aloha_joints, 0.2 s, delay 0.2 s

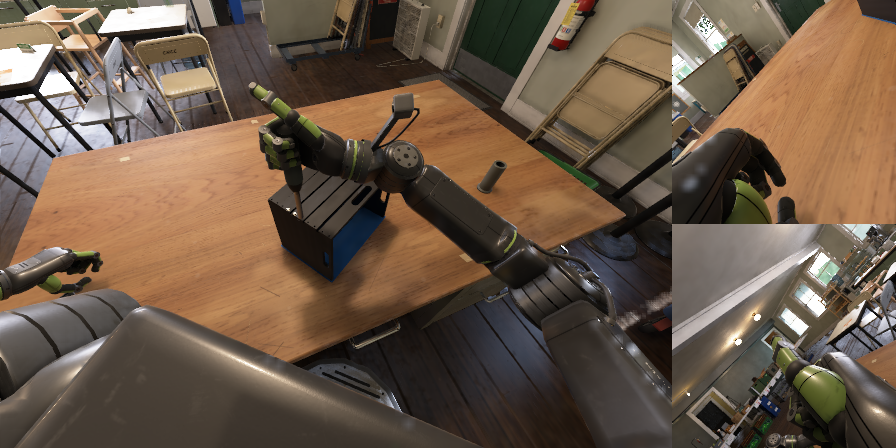R joints 60 4 -66 92 138 -33 15, 306 234 396, -82 56 9, 57 80 18, 0, tips 64 95 80, 22 35 62, 6 32 58, -11 29 54, -28 42 70. L joints -52 38 67 73 112 -68 -76, 131 661 48, 24 -7 -97, -97 4 -25, 3, tips 18 -34 106, 18 -61 108, 6 -43 74, -9 -41 66, -22 -39 59. Torso joints 408. Base. Camera 88 29 608, 56 20 -80, 35 -94 0
[-0.899, 0.664, 1.161, 1.278, 1.949, -1.191, -1.323, 0.04, 0.018, -0.034, 0.106, 0.018, -0.061, 0.108, 0.006, -0.043, 0.074, -0.009, -0.041, 0.066, -0.022, -0.039, 0.059, 1.054, 0.075, -1.151, 1.601, 2.408, -0.573, 0.259, 0.00, 0.064, 0.095, 0.080, 0.022, 0.035, 0.062, 0.006, 0.032, 0.058, -0.011, 0.029, 0.054, -0.028, 0.042, 0.070, 0.408, 0.000, 0.000, 0.000]

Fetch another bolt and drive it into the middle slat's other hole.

[-0.920, 0.584, 1.323, 1.181, 1.837, -1.233, -1.341, 0.04, 0.017, -0.034, 0.106, 0.018, -0.061, 0.108, 0.006, -0.043, 0.074, -0.009, -0.041, 0.065, -0.022, -0.039, 0.059, 1.038, 0.075, -1.152, 1.599, 2.410, -0.572, 0.255, 0.00, 0.064, 0.095, 0.080, 0.022, 0.036, 0.062, 0.005, 0.035, 0.056, -0.012, 0.032, 0.051, -0.028, 0.042, 0.069, 0.409, 0.000, 0.000, 0.000]
